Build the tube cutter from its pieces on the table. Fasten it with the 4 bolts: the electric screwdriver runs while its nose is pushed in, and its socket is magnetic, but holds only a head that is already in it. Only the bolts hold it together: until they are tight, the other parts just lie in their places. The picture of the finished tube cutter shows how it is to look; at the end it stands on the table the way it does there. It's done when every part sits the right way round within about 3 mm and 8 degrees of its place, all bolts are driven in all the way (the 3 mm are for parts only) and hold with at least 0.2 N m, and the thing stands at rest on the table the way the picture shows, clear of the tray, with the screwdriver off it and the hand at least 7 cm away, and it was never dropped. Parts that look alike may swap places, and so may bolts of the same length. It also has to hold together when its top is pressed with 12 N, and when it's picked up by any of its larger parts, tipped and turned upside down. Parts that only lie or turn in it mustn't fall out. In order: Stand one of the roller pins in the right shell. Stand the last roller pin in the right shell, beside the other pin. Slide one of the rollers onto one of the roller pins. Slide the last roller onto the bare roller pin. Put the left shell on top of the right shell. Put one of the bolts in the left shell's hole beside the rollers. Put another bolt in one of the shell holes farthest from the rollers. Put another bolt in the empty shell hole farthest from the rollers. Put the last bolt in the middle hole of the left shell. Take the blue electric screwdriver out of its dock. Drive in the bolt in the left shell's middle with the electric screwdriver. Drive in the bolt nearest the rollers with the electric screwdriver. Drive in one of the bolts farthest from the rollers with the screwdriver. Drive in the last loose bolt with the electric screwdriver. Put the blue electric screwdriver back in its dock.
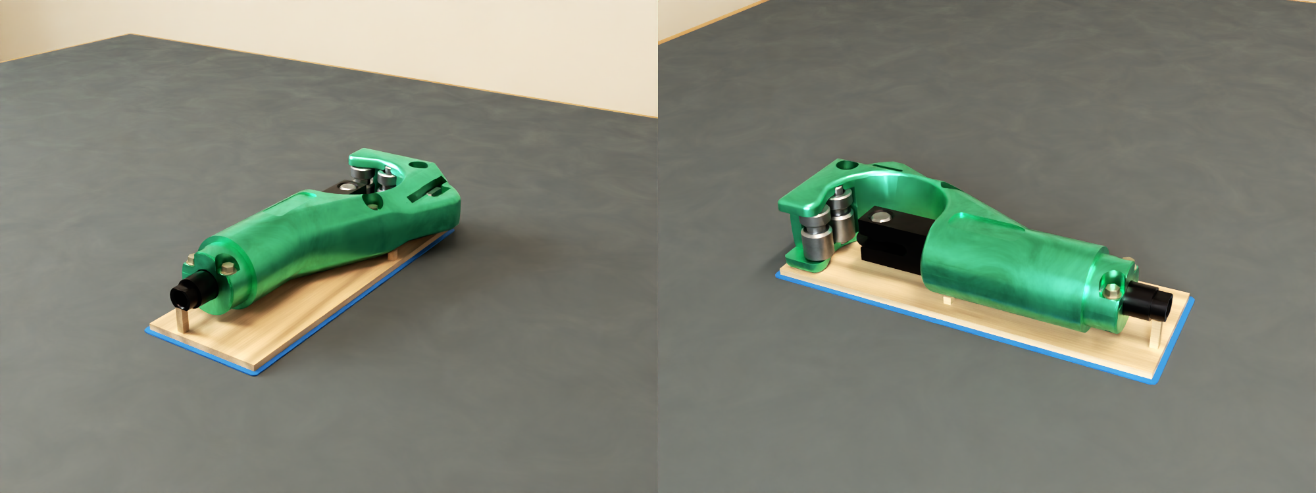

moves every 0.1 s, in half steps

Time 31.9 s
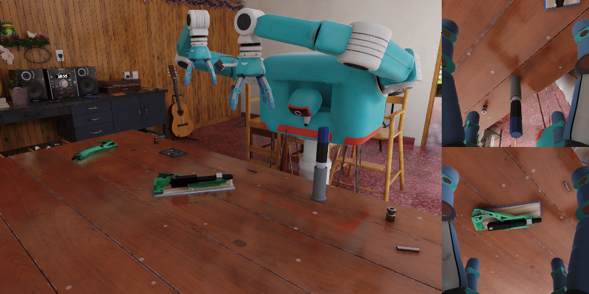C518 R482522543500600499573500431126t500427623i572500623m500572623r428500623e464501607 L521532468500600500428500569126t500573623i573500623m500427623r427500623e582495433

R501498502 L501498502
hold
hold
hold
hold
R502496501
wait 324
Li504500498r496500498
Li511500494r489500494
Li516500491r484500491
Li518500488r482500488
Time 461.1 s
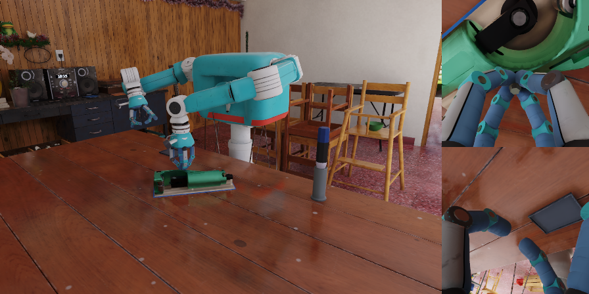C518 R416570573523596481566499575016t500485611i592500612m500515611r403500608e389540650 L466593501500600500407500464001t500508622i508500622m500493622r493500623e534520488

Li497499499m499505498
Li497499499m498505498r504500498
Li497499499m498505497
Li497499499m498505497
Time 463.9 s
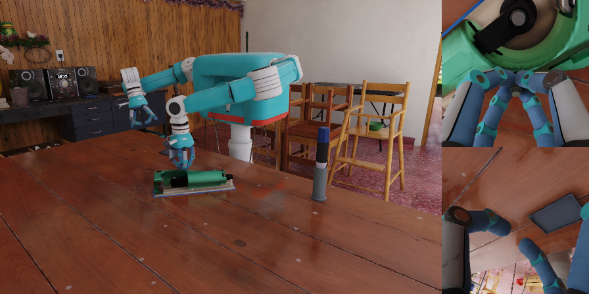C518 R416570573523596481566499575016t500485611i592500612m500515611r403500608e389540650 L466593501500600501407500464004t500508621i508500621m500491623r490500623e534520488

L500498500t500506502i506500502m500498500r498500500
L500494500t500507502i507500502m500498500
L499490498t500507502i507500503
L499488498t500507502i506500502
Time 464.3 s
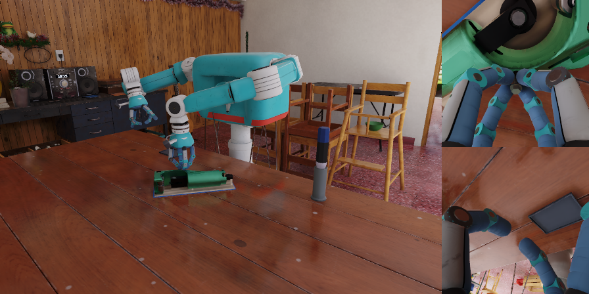C518 R416570573523596481566499575016t500485611i592500612m500515611r403500608e389540650 L465592501500600501407500464011t500513622i512500622m500489623r488500623e534520488

Lt500502501i502500501m500498500r499500500
Lt500498500i499500500r498500500
Lm500498500
L500496500i499500500
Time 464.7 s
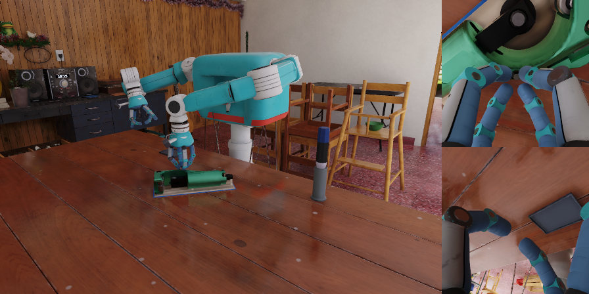C518 R416570573523596481566499575016t500485611i592500612m500515611r403500608e389540650 L465591501500600501407500464013t500514623i514500623m500487623r487500623e534519488

hold
hold
hold
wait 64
Lt500502500i502500500m500498500r498500500
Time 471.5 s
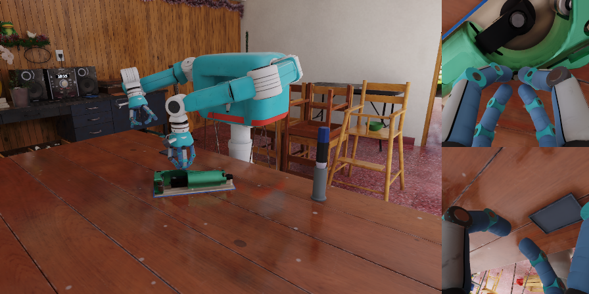C518 R416570573523596481566499575016t500485611i592500612m500515611r403500608e389540650 L465591501500600501407500464013t500513623i514500623m500486623r486500623e534519488

L502484501t500504500i504500500m500496500r496500500
L504468501t500502500i502500500m500498500r498500500
L512452497t500505500i505500500m500495500r495500500
L523444493t500502500i502500500m500498500r498500500
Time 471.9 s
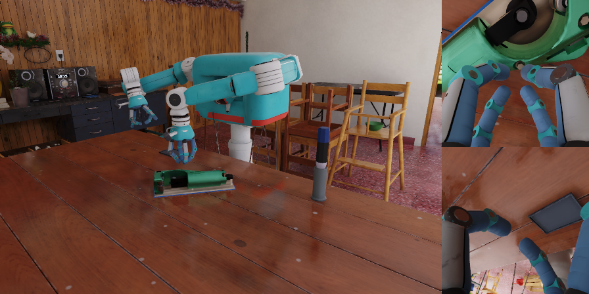C518 R416570573523596481566499575016t500485611i592500612m500515611r403500608e389540650 L467584500500600501407500464022t500518623i517500623m500483623r482500623e536516487

L547446488t500505500i505500500m500495500r495500500
L571454479500502500500t500502500i502500500m500498500r498500500
L583458476t500505500i506500500m500494500r494500500
L584458480500502500500t500502500i502500500m500497500r498500500
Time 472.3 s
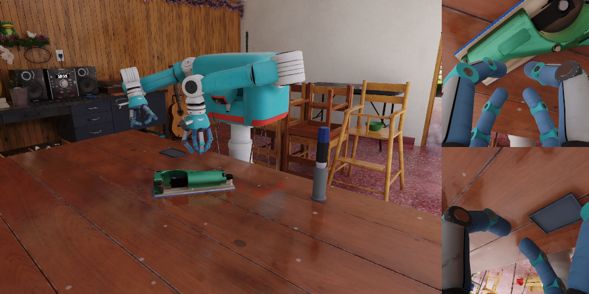C518 R416570573523596481566499575016t500485611i592500612m500515611r403500608e389540650 L482574496500600500406500465030t500522623i522500623m500478623r478500623e550509483

L582454480t500506500i506500500m500494500r494500500
L581454478t500502500i502500500m500498500r498500500e582464497
L581454478499502498500t500506500i506500500m500494500r494500500
L582454480t500502500i503500500m500498500r497500500
